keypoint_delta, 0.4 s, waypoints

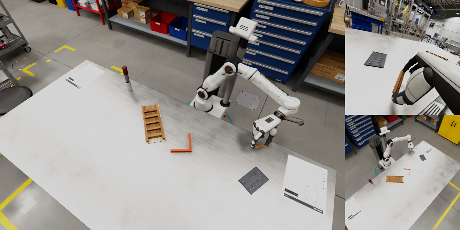R 534 1036 597, -14 92 -38, -94 -24 -24, 59, tips 22 11 177, 21 118 178, 9 64 89, -14 61 80, -31 60 72. Base. Camera 1847, 0 78 63, 100 0 0

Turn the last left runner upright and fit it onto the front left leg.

R513494482457508542499505524t500516500i501485499m500499501r500500500l500499500 B500500500
